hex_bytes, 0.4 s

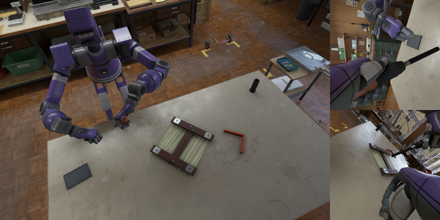R -440 967 525, 16 97 -18, 98 -13 14, 0, tips 18 40 106, 19 52 107, 7 45 64, -10 42 57. L -231 816 500, 23 68 -70, 93 6 36, 0, tips 65 -96 79, 22 -33 77, 6 -29 70, -11 -29 67. Base. Camera 1119, -4 79 61, 100 5 0

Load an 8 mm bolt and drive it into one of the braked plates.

9029617DF63870250EFF28027F38068008008008008008008008008007D971E85B8D98E781DFFF800800800800800800800800800800800800800800800
